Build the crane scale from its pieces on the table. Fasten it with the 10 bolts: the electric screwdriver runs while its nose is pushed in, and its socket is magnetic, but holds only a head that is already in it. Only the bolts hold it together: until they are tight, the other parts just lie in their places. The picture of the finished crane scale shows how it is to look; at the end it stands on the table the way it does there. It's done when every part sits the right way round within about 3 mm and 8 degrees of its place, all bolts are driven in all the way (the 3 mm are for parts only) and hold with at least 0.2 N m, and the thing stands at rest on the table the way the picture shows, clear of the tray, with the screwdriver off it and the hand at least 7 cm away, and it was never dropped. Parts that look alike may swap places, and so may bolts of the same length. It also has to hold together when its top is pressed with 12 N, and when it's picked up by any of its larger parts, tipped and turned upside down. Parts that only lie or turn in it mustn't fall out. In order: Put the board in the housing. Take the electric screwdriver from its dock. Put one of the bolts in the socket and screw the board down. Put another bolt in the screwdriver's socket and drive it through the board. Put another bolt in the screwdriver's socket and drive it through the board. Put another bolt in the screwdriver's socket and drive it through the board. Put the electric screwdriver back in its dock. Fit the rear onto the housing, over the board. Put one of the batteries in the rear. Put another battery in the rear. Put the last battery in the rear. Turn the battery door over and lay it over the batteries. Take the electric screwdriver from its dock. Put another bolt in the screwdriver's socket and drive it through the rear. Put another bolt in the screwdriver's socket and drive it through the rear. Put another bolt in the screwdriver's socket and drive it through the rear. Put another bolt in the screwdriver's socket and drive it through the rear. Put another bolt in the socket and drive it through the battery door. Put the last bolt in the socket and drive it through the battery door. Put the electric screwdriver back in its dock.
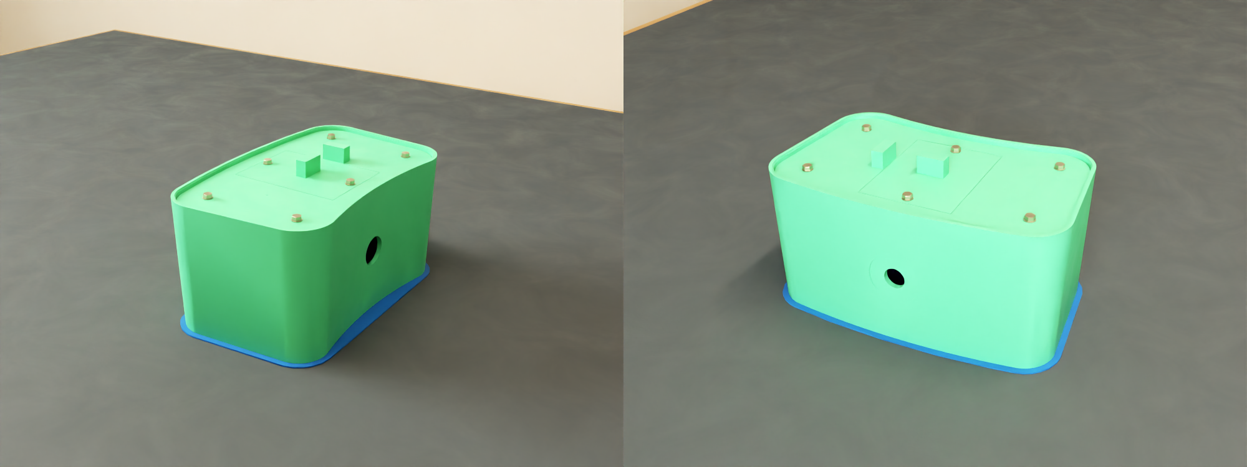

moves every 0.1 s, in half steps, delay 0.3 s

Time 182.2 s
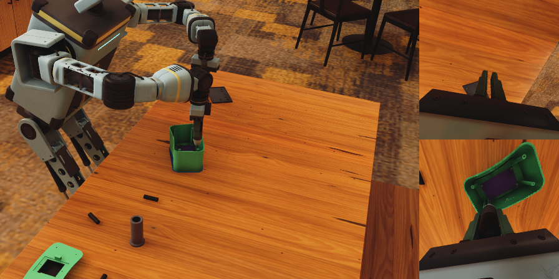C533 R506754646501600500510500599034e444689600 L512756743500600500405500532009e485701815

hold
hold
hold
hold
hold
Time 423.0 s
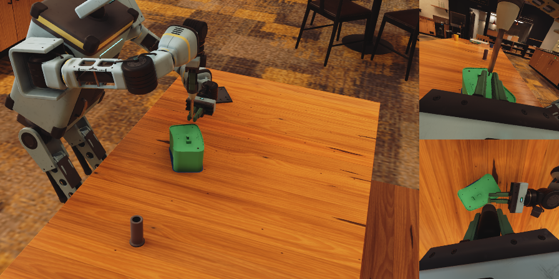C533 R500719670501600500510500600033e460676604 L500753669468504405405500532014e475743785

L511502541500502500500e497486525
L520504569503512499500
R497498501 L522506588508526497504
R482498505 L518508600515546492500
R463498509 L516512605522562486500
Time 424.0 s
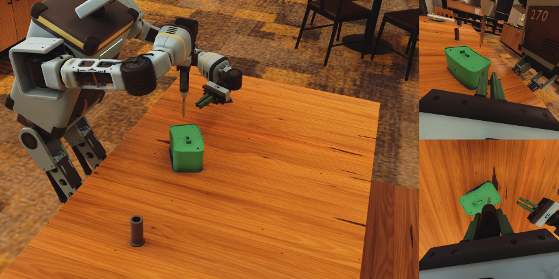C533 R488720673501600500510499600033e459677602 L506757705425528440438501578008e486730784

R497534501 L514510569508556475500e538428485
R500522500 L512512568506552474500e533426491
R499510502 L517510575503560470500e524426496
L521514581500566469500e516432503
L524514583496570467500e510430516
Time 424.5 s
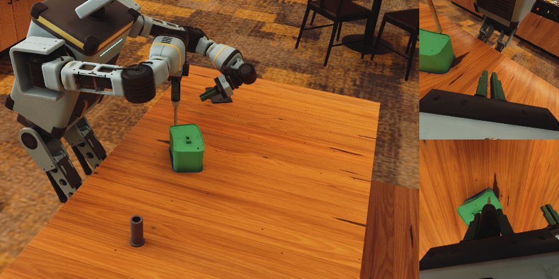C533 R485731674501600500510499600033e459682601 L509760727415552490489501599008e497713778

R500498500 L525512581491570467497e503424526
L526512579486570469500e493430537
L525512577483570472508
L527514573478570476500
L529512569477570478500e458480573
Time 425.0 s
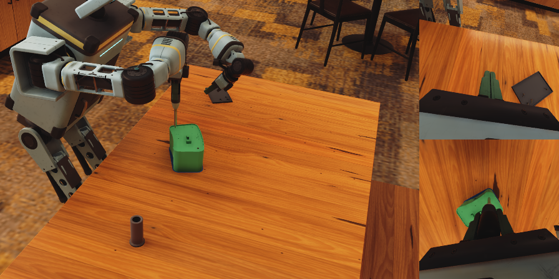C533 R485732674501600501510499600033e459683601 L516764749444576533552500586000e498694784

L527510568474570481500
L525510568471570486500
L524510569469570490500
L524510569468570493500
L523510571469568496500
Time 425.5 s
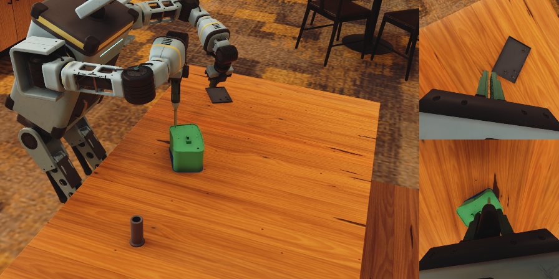C533 R485732674501600501510499600033e459683601 L523767768486592537594501535006e485690804

L521512572471566501500
L520514574473566505500
L518518573475564506500
L515532565480558506500
L512548554488552507500
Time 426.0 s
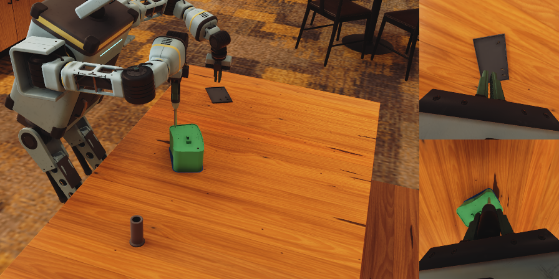C533 R485732674501600501510499600033e459683601 L529770788503599512596501473006e466691821

L508550535494536504500
L504542515497518501500e515500492
L500526504
L502508501501502498500
hold
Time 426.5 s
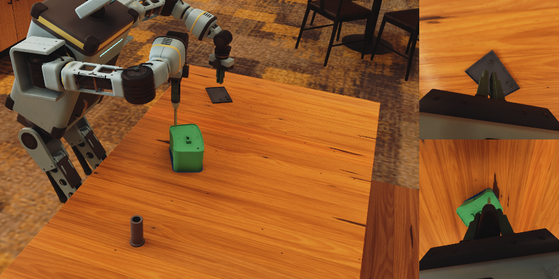C533 R485732674501600501510499600033e459683601 L531781800500600500579500438006e465693821

hold
hold
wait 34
R500502500
R500504500
R500504500
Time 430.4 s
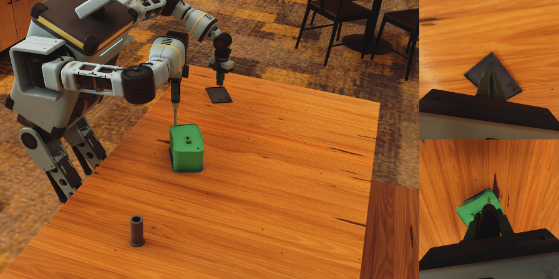C533 R485732674501600501510499600033e459683601 L532782800501600500578499438006e466692821

R500502500 L499504502
R500504500 L501514503500504500500
R500504500 L503524504500508500500
R500504500 L503526504
R500504500 L501524503500504500500
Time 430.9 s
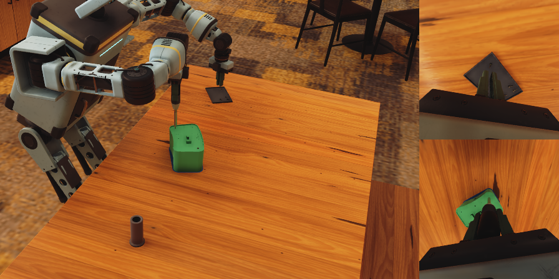C533 R485733674501600501510499600033e459684601 L532784800501600500577499437006e466693820

R500502500 L499522502
R500502500 L499516502
L500508500
hold
hold
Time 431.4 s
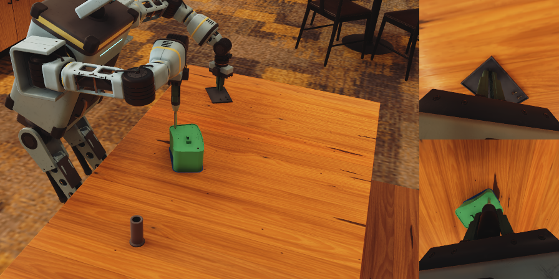C533 R485735674500600501510499600033e459684601 L532790801500600500575500434006e469694819

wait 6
L500502500500500500494
R500504500
R500506500
R500508500
R500510500
hold
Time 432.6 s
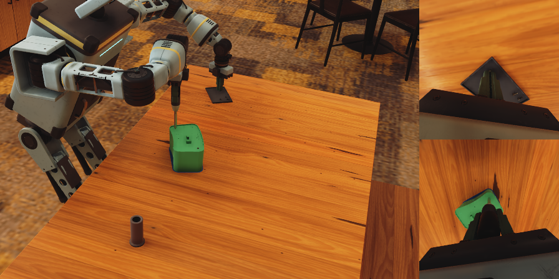C533 R485735674501600501510499600033e459685601 L532790801500600500575500434002e469694819

R500508500 L501496498500498500500
L501478498500492500500
L501454498500480500500
L501428494503460499500
R501508498 L500416487508442497500
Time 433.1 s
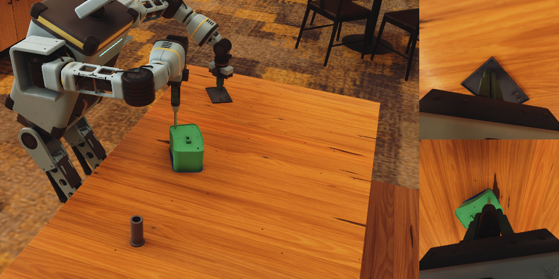C533 R485735674501600501510499600033e459685601 L532789801500600500576500435002e468694819

L498418477515432496500
L494430466520430494500
L489444455524430496500
L483460447524430501500
R500508500 L482476440524428505500e556486463
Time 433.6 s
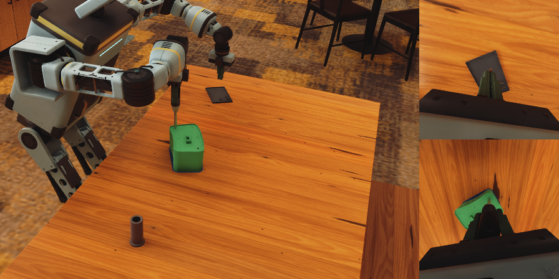C533 R485736674501600501510499600033e459685600 L531769797502600508597500477002e464691822

L483486439523428507500
L482494440522428509500
R501508498 L479498439523430513500
L479498437521430517500e561496438
R501508498 L478498434517428519500
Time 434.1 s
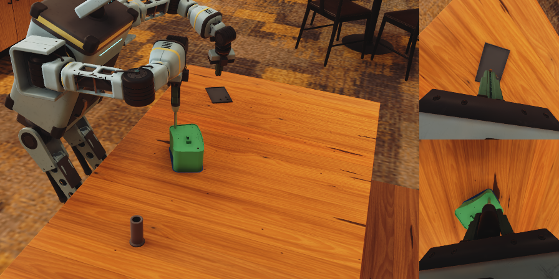C533 R485736674501600501510499600033e459685601 L527761782487595528591500542002e478688812

L478496434515428520500
R500508500 L479496432512430521500
L480496431510430525500
L479496428508430526500e521514466
L482498427503430526500
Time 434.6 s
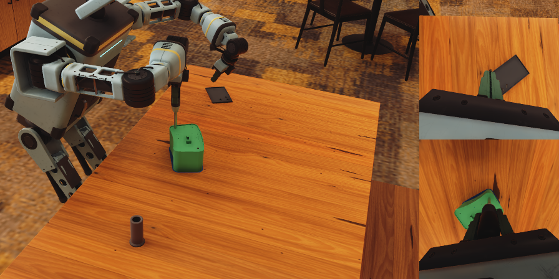C533 R485736674500600501510499600033e459686600 L521760764453585523545500589002e491690797

L484498423499430526500
L485498422494430526500
L485496420492430525500e489518513
R500508500 L487494416489430523500
L489494413485430522500
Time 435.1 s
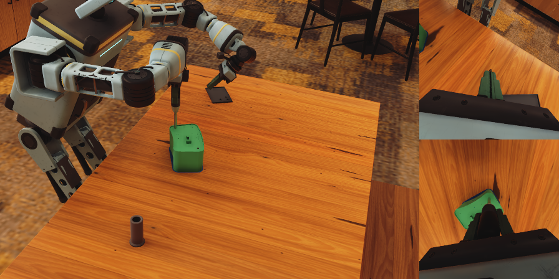C533 R485736674501600501510499600033e459686600 L516759744429569486481500598002e494695792

L490496411483430521500
R500508500 L491494407480430519500e461530548
L492494410480434515500e458540546
L494496420481442511500e459542540
L496494438485458504500e468534525
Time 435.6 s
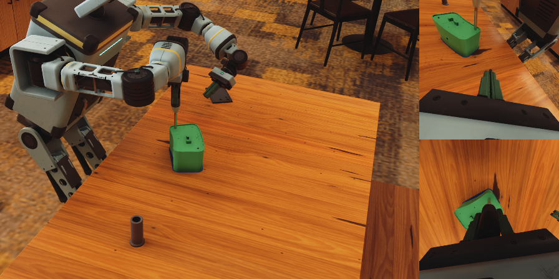C533 R485736674501600501510499600033e459685601 L513758720442549435425499567002e487701800

L498496459490472502500
R501508498 L501498480
L500502496498496499500
hold
L500500500
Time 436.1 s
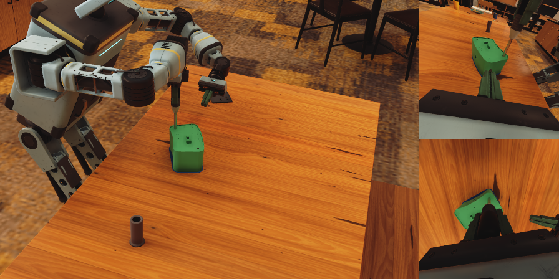C533 R485736674501600501510499600033e459685600 L511757703470536412405499532002e481709806

hold
hold
hold
hold
hold
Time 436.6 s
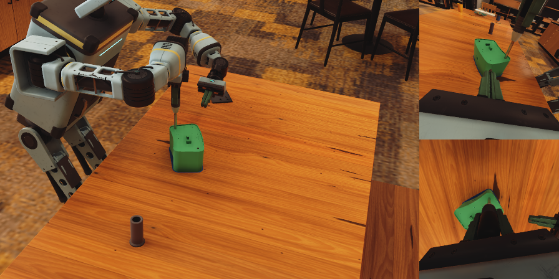C533 R485736674501600501510499600033e459685600 L511757703471535411405500531002e481709806

hold
hold
hold
hold
hold
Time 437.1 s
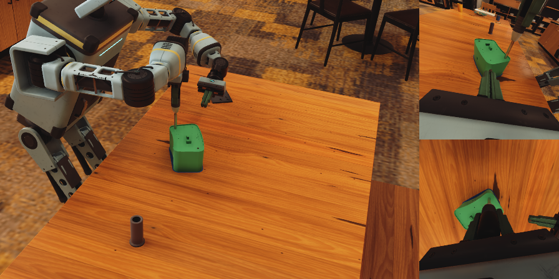C533 R485736674501600501510499600033e459685600 L511757703471536411405500531002e481709806

R500500500
R500486500
R499468497 L497500492498500499500e499512497
R499444497 L492500476496500500500
R506430496 L482502454492500503500e504534482
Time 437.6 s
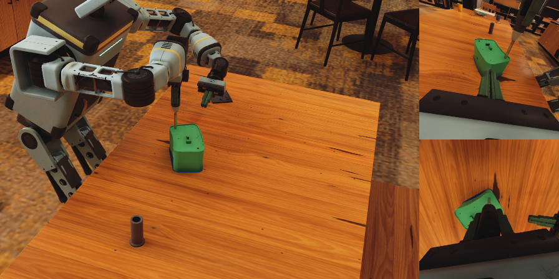C533 R485735674500600501510499600033e459685601 L512757703470536411405500531002e481709806

R520424494 L478500436489500504500e504550473
R540442490 L473502423487500505500e502562463
R561472485 L471500417484500506500e498570457
R561496483 L473500418484500506500e494572453
R547504485 L473502423487500505500
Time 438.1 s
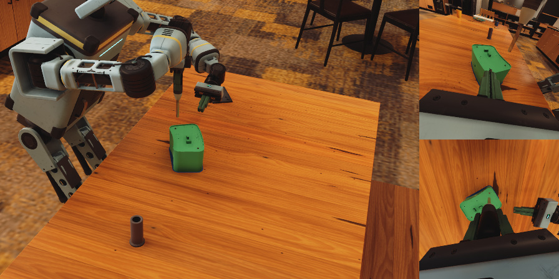C533 R489719672501600501510499600033e459676602 L507757689469527409405500532002e481719800

R528500493 L478500436489498504500
R511500496 L482500454492498503500
L491500473495500502500
R500498500 L496500489497500501500
hold
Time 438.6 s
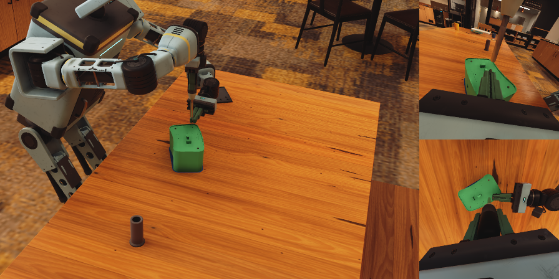C533 R500719669501600500510500600033e459676604 L500757671469515406405500531002e481733789

hold
hold
hold
hold
hold
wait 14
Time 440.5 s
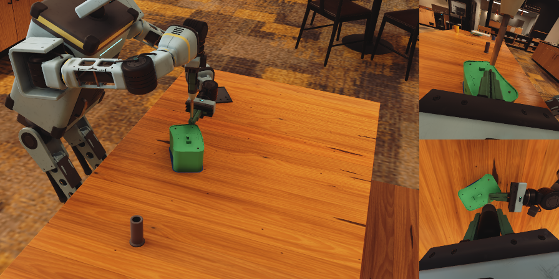C533 R500719669501600500510500600033e459676604 L500757669469514406405500531002e481734788

L500496500500500500509
L500486500
L500480500
L500482500
L501488498500500500509
L501488498
L500488500
L500488500
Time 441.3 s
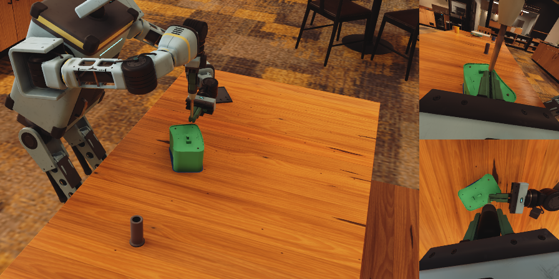C533 R500718669501600501510499600033e459676604 L500754669469515406405500531003e482732788

L500490500497500501500
L498490499495500502500
L498492499492500503500
L501494498490500502500
L501494498488500503500e486528493
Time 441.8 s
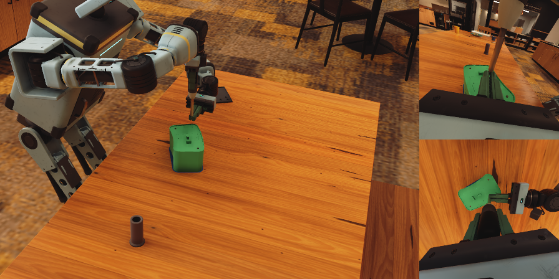C533 R500718669501600501510499600033e459676604 L500752669469514406405500531003e482732789

L499496497489500504500
L498498499492500503500e484526492
L500502500495500502500
L500508500
hold
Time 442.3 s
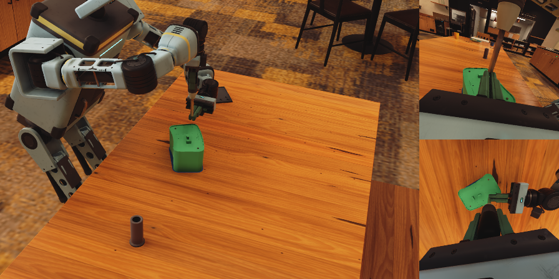C533 R500718669501600500510499600033e459676604 L500752669469506405405500532003e479737787

hold
hold
hold
hold
hold
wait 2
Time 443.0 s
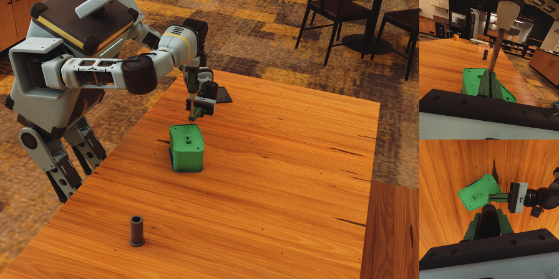C533 R500718669501600500510499600033e459676604 L500753669468505405405500532002e478739786

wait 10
L500500500500500500514
L500500500500500500507
hold
hold
hold
hold
hold
L503500512
L509500533e485504517
L518502560503506499500e482502524
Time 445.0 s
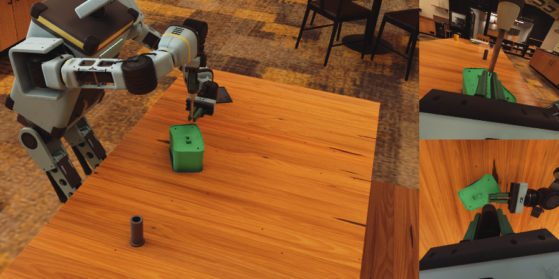C533 R500719669501600500510500600033e459676604 L500753669468505405405500532009e478739786

L523506582506514496500
R501498516 L526512594517528493500
R505500536 L526516599528540487500
R507524541 L526520603535548479500
R506554534 L526524608538554472500
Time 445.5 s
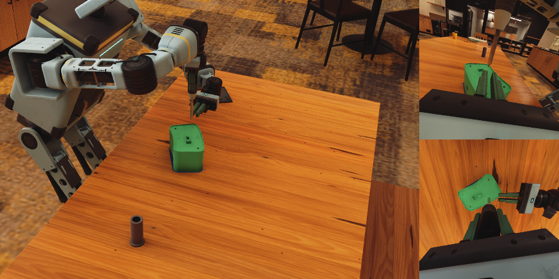C533 R500719670501600500510499600033e460676605 L504754683462509408408500538009e477735793

R504562520 L527524606539556465500e548444479
R502548505 L527524602536558462500
R500528500 L529522601532558457500e535448483
L531522597526558455500
L535520597522558450500
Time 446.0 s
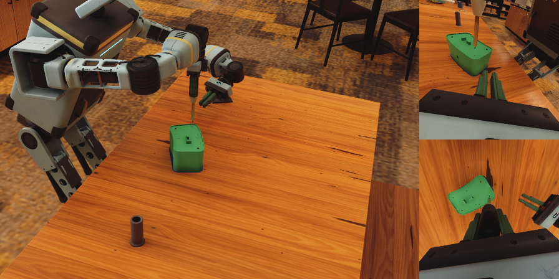C533 R501729678501600500510500600033e462682611 L511759711433547442435501576009e488722789

L538520596518560449500
L541518595512558448500
L541518595506558450500
L543518596500558449500
L545518595495558451500e455468570
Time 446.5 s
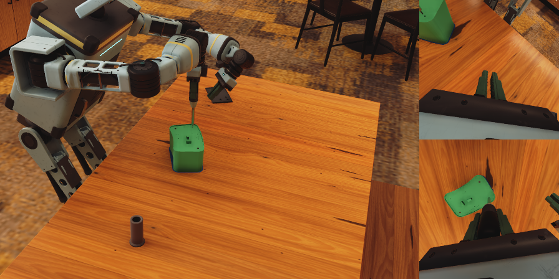C533 R501732678501600500510500600033e462683611 L520765738445583490484501599009e490712793

L542518592490554455500
L541520586486550460500
L533534574488544470500
L525550559492538480500
L516552536494526490500
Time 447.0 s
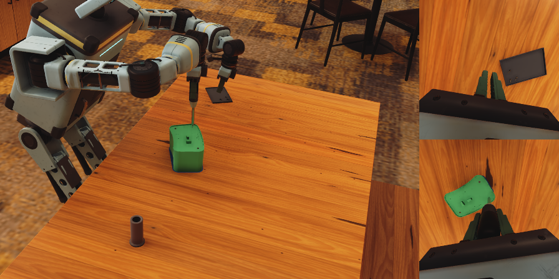C533 R501732678501600500510499600033e462683611 L531770763487599504536501593009e477705810

L506544514497512496500
L501528503
L498512499
hold
hold
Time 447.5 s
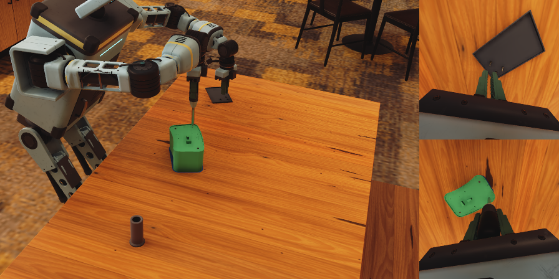C533 R501732678501600500510500600033e462683611 L536782774500600500558500582009e473706813

L500500500
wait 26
R500500500
R500504500
R499506502
R498504499
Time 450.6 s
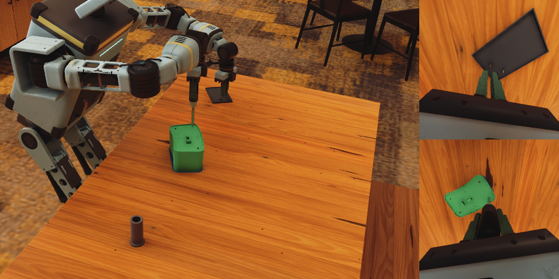C533 R501732678501600500510499600033e462683611 L536782774500600500557500582009e473706813

R498502499 L496504503500502500500
R500502500 L489514508500506500500
R500504500 L486522511500508500500
R500504500 L486524511500506500500
R500504500 L489524510500504500500
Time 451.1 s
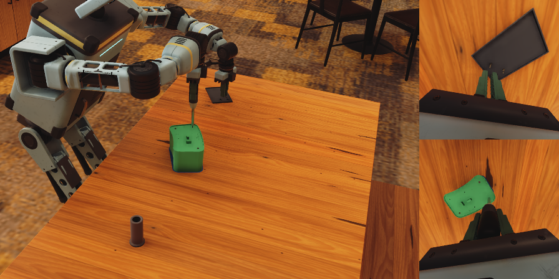C533 R501733678501600501510499600033e462684611 L535784775500600500559500581009e472706814

R500504500 L495522506
L499516502
hold
hold
hold
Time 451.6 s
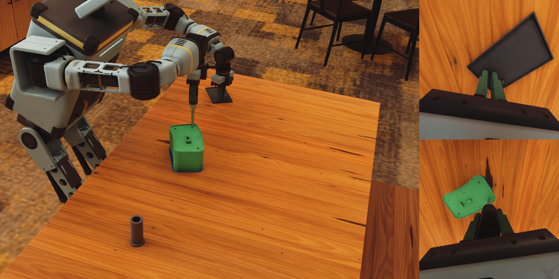C533 R501735678501600501510499600033e462685611 L533790777500600500562500579009e471707814

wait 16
R500500500 L500500500500500500491
R500504500
R500508500
R500512500
L499498502
R500508500 L497490510
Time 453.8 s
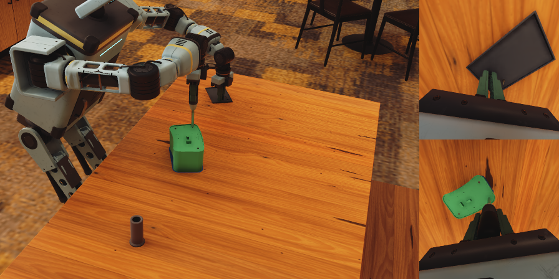C533 R501735678501600501510499600033e462685611 L533790777500600500562500579006e471707814

R500508500 L497488516
L498500514
L497512510
hold
R501508498 L502502501500500500514
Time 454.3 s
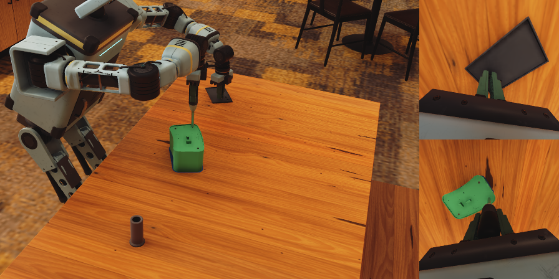C533 R501736678501600500510499600033e462685611 L532789779500600500562500579006e470706816

L500500500500500500506
L500500500
hold
R500508500 L504500497
L511500492
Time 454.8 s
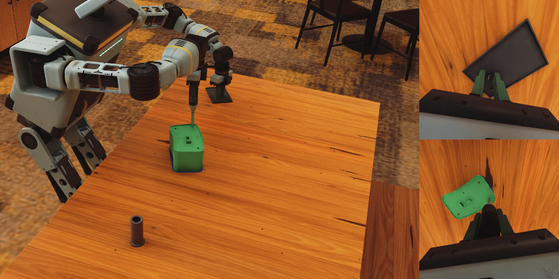C533 R501736678501600501510499600033e462685610 L532790780500600500562500579012e470706816

L514500489
L511500490
L509500495
R500508500
L501502498500500500488
